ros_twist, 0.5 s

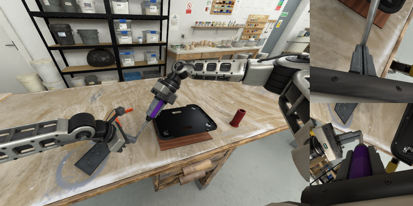R 441 -135 196, -17 64 -75, 20 -72 -66, 29. L 415 -39 99, 16 -60 -78, -97 -26 -1, 1. Base. Head -20 35. Camera 123 -30 484, 77 -28 -57, -34 -94 0

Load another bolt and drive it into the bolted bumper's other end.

right_twist: {linear: {x: 0.000, y: 0.000, z: 0.000}, angular: {x: 0.00, y: 0.00, z: 0.00}}
right_gripper: {position: 0.000}
left_twist: {linear: {x: -0.001, y: -0.002, z: -0.002}, angular: {x: -0.01, y: 0.01, z: 0.00}}
left_gripper: {position: 0.014}
cmd_vel: {linear: {x: 0.000, y: 0.000}, angular: {z: 0.000}}
head: {pan: 0.00, tilt: 0.00}
